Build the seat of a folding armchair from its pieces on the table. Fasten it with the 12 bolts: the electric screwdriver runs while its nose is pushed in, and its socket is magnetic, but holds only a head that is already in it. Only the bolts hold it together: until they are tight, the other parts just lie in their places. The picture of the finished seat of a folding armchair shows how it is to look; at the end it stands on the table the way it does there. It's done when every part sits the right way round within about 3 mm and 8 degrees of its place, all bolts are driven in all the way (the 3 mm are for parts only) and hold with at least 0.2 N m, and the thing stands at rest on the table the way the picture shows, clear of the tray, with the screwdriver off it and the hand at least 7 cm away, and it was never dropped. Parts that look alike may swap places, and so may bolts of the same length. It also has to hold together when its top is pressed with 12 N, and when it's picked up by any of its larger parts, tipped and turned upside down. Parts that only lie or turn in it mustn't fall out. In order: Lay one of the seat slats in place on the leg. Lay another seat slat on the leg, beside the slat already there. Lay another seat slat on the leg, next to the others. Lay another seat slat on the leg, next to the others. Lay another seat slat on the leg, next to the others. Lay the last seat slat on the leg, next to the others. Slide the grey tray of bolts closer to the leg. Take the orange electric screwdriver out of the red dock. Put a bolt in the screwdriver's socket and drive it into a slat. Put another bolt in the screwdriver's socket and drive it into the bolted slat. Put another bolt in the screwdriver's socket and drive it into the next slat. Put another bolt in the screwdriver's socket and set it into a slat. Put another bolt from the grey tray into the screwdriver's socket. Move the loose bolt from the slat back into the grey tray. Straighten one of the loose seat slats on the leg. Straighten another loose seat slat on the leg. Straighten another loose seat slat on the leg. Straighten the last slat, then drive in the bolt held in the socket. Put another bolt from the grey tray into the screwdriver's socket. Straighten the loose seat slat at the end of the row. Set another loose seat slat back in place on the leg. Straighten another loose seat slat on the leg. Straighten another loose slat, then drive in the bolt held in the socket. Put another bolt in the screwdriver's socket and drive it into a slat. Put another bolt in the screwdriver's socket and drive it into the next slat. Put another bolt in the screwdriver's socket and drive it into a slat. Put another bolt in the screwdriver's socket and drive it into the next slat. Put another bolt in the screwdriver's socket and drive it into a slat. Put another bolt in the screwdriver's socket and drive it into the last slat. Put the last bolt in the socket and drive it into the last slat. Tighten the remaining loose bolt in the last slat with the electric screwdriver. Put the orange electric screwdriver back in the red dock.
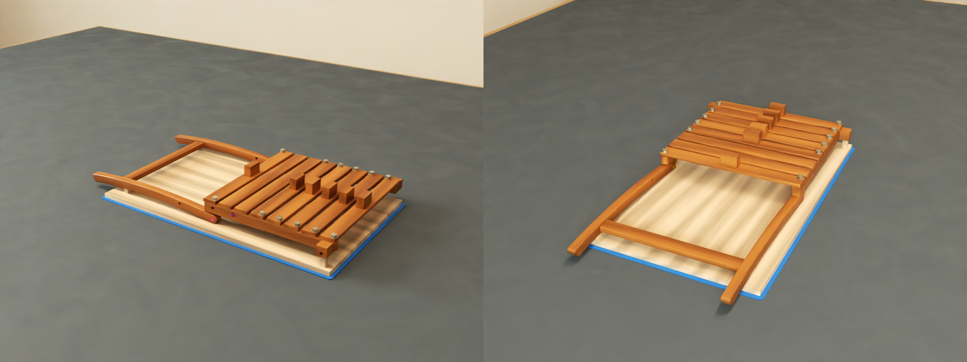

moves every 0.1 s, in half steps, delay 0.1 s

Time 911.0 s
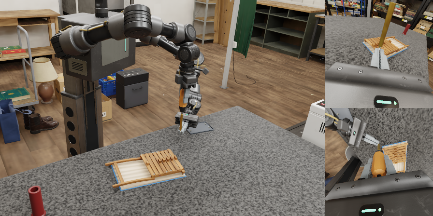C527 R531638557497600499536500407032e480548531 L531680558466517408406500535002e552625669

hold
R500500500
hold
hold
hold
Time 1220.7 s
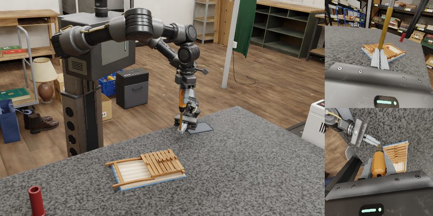C527 R531638558498600498536499407032e481551531 L530679557465500406406500535011e544638674

L500498500498500500500
hold
R498494502 L503500508
R498484502 L508502521
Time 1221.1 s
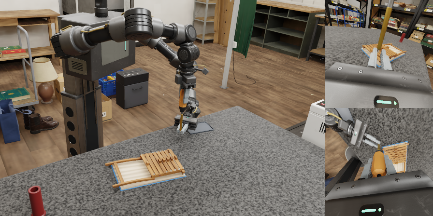C527 R531638558498600499536499407032e481551530 L530679558465500406406500535012e544638674

R496480498 L514504540506500499500
R495482491 L517504554515500495500
R486502480 L520494562529500489500
R477528470 L519484566546502483500
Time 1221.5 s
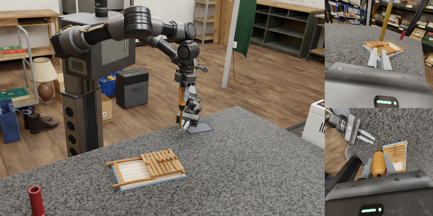C527 R530636557497600498536499407032e479549529 L533679567465510407406500535012e549631683

R468548457 L521474572559502476500
R461558448e479528448 L518472582567502475500
R463558450 L517472590571502473500
R468550461 L519472590571502473500e528342499
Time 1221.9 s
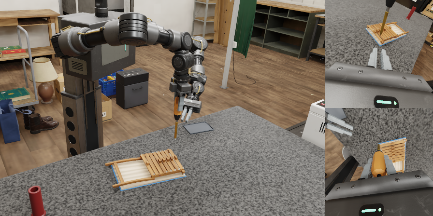C527 R523647547497600498536500407032e476555519 L537674583470553420406500535012e560603691

R477538472 L523470591573500473500
R482526480 L523466593573500473500
R489514489 L525464593573502471500
L523464593571502471500
